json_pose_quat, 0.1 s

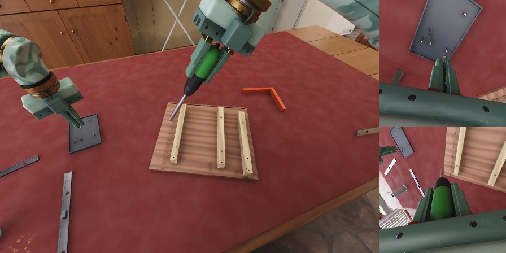R 509 -70 1021, 0 49 -87, 8 -87 -48, 30. L 580 277 841, 0 -9 -100, 54 -84 7, 2. Base. Head -8 50. Camera 217 -10 1208, 64 -9 -77, -13 -99 0
{"right": {"position": [0.509, -0.070, 1.021], "rotation": [0.251, -0.967, -0.038, -0.008], "gripper": 0.030}, "left": {"position": [0.580, 0.277, 0.841], "rotation": [0.042, 0.959, 0.281, -0.011], "gripper": 0.002}, "base": [0.000, 0.000, 0.000], "head": [-0.133, 0.874]}

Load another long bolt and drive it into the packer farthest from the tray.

{"right": {"position": [0.498, -0.019, 1.020], "rotation": [0.323, -0.946, 0.022, 0.009], "gripper": 0.020}, "left": {"position": [0.569, 0.261, 0.845], "rotation": [0.085, 0.984, 0.157, -0.013], "gripper": 0.000}, "head": [-0.131, 0.874]}
